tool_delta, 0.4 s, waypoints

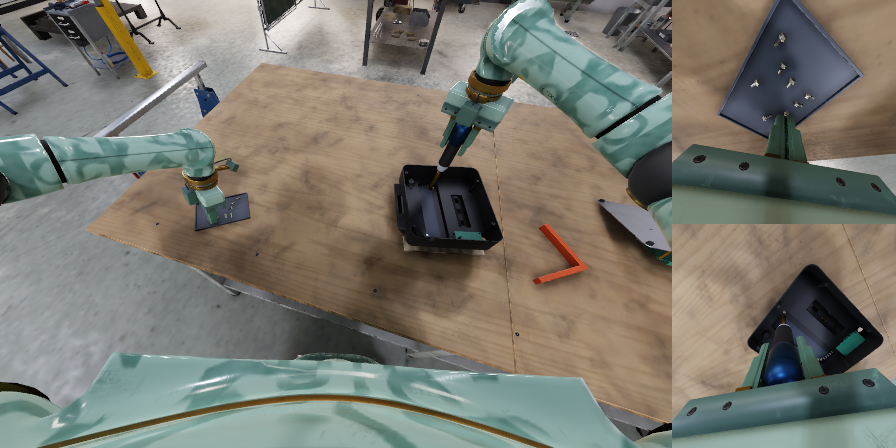R 278 350 438, 0 100 1, 76 1 -65, 35. L -340 514 343, -21 96 -19, 67 0 -74, 2. Base. Head 3 58. Camera 531, 0 85 53, 100 0 0

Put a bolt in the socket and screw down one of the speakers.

R500501507499499500491 L497500486500499500498 B500500500
